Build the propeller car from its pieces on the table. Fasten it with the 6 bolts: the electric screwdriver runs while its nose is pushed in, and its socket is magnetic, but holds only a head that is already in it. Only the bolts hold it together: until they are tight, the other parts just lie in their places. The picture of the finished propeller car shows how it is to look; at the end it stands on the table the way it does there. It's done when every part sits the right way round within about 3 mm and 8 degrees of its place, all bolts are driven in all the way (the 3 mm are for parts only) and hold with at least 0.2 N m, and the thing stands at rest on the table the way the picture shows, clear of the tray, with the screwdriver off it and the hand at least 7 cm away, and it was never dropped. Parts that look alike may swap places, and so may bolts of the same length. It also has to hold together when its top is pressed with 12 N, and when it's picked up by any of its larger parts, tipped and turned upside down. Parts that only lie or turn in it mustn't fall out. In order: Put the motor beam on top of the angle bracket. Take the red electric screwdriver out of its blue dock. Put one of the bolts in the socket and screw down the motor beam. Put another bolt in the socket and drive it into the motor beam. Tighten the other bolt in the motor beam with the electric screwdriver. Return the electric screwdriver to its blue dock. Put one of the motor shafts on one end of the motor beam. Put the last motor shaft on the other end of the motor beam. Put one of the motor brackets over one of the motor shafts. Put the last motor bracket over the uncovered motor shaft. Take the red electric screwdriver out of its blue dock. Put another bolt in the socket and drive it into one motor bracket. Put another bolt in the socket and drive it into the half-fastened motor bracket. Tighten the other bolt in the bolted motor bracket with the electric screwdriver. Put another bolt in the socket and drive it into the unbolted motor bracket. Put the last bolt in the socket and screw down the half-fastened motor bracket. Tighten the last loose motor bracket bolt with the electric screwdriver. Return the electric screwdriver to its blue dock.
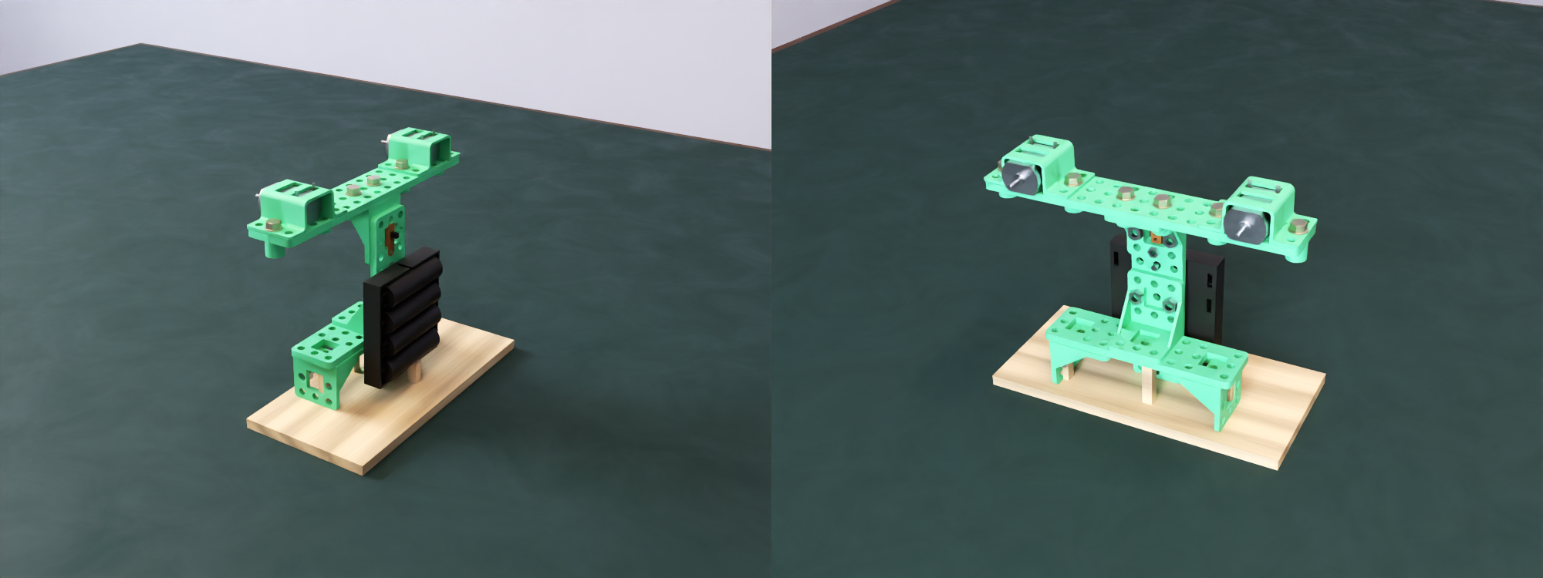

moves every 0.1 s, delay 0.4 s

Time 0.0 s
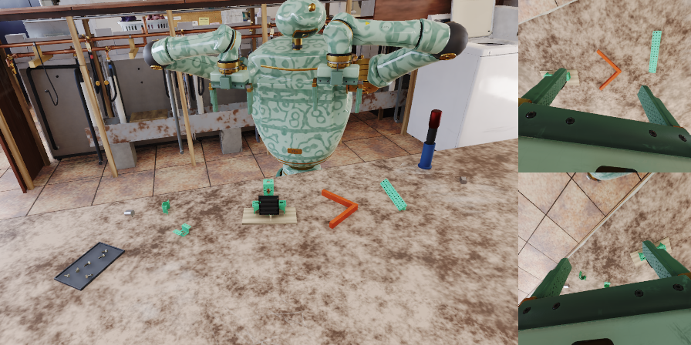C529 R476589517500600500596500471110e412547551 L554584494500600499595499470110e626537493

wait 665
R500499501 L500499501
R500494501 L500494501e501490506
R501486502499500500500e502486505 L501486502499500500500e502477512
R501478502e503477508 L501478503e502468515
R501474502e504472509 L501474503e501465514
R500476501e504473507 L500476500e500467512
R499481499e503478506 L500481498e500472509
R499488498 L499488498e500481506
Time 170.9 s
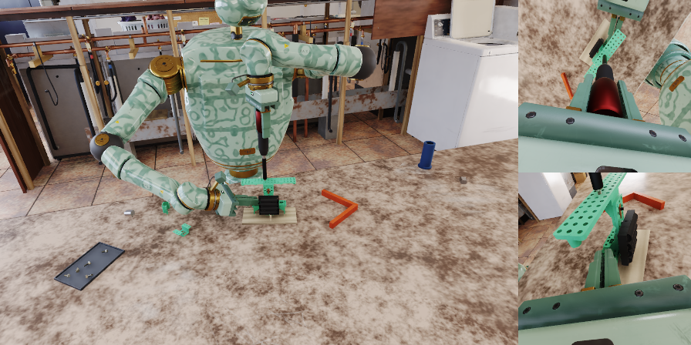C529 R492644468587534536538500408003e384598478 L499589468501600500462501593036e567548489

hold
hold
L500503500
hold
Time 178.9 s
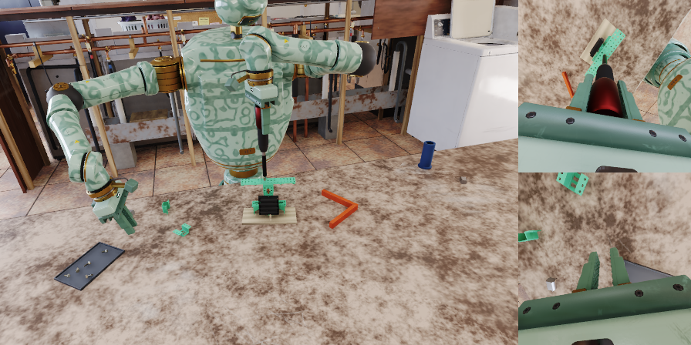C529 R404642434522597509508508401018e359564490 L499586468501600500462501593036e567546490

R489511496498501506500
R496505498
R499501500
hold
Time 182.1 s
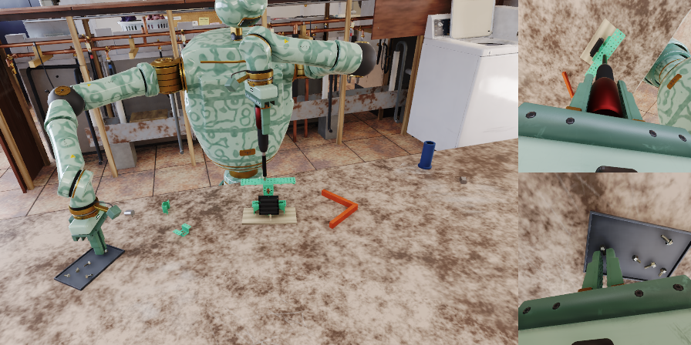C529 R384654428500600500500500400008e360566488 L499586468501600500462501593036e567546490

hold
hold
hold
hold
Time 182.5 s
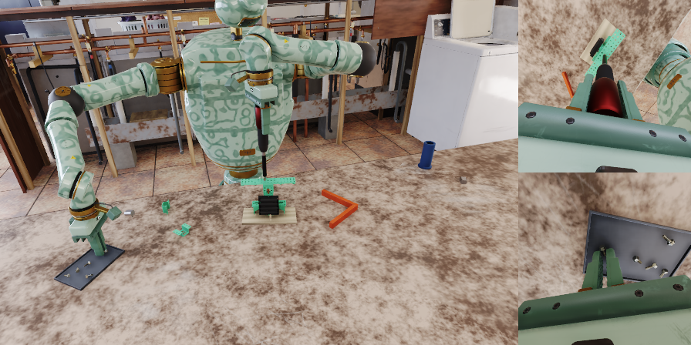C529 R384655428500600500500500400002e360566488 L499586468502600500462501593036e567546490

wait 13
R500498501
R500491501
R502484501
R505480502501500497500
R511477503501500492500
R523475506502499487500
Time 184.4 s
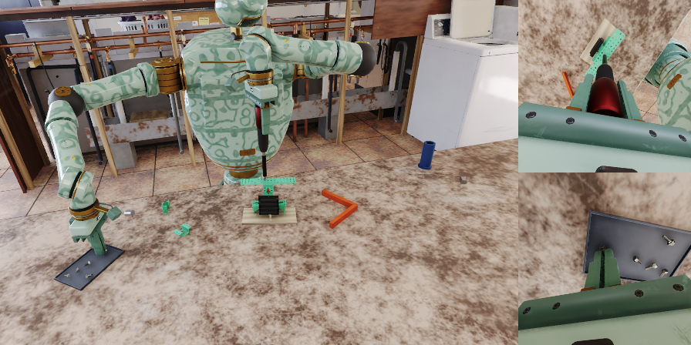C529 R384655428500600500500500400003e360566488 L499586468501600500462501593036e567546490

R535474509503498482500
R545475511503498479500
R551477512503498477500
R554479513502498475500e499500502
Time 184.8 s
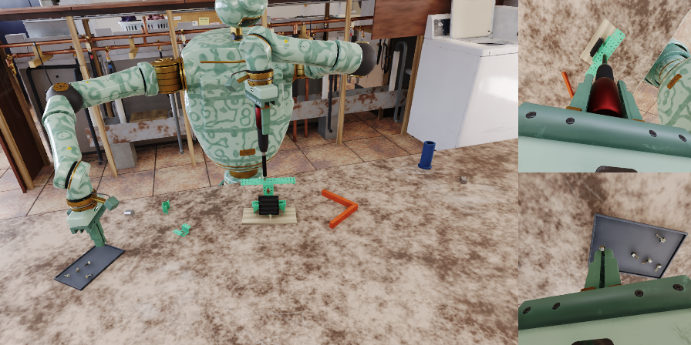C529 R387647428505600501500501400003e358564490 L499586468501600500462501593036e567546490

R556480513502498475500
R556481513502498475500
R556482513502498475500 L500497500
R556481512502499475500 L500491500
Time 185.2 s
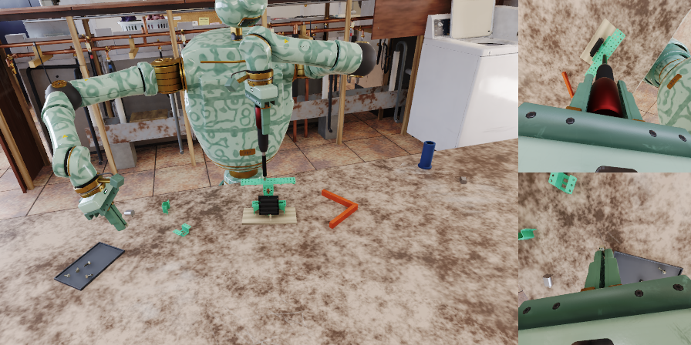C529 R405636432533594505504504400003e356563493 L499586468501600500462501593036e567546490

R557481512502499475500 L499484501
R556483512502499475500 L498481500
R555486512502499475500 L495481496
R554488511501499475500e514521488 L488482488
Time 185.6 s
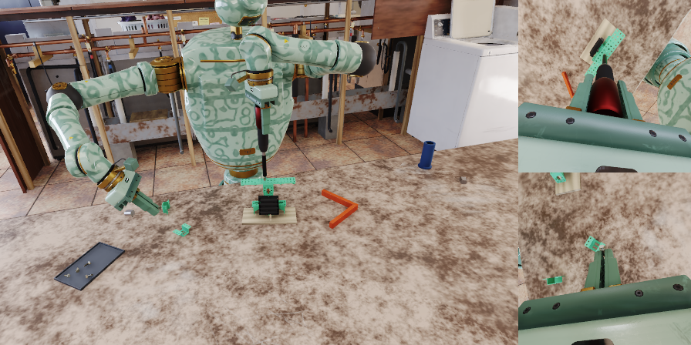C529 R429628437564576509508505400003e357565492 L499586468501600500462501593036e566546490

R553490511501500476500 L480485481
R547495511501500478500 L474488475
R538500510501500482500 L470491471
R525505507501501486500 L471497471
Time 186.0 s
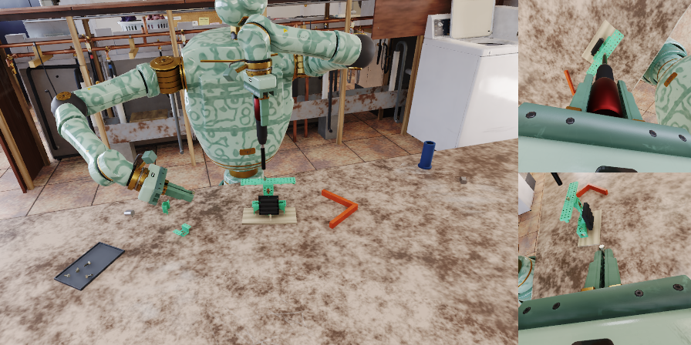C529 R453621442587548512512504401003e360572488 L498579467502600500462501593036e565540490

R514507504500501490500 L475502476
R506505502 L483507485
L490508492
R501500502 L496505497
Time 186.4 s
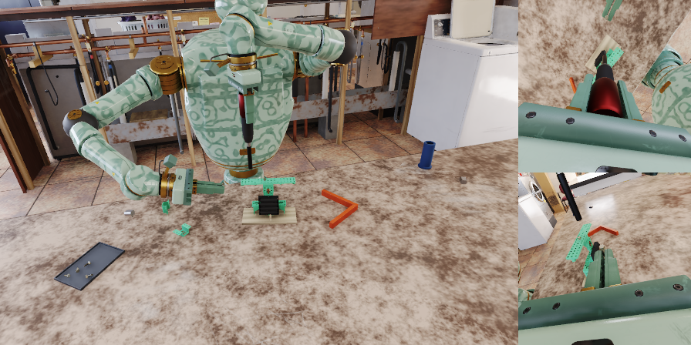C529 R473619446597519514514501401003e368583484 L487574457502600501462500593036e550537488

hold
hold
hold
hold
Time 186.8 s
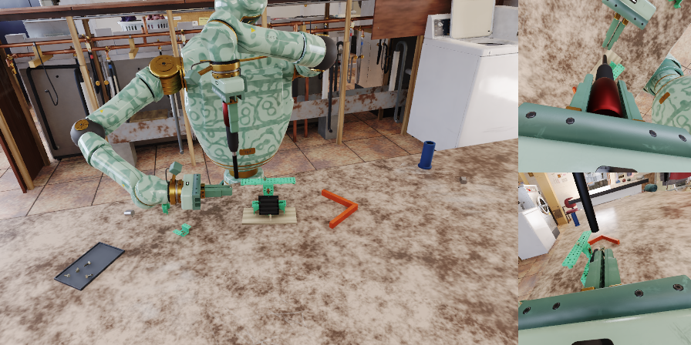C529 R477620447599511513513500401003e370589484 L479577449502600500462501593036e539540486

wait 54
L498499501
L494500500
L491502499
L492505499
L495506499
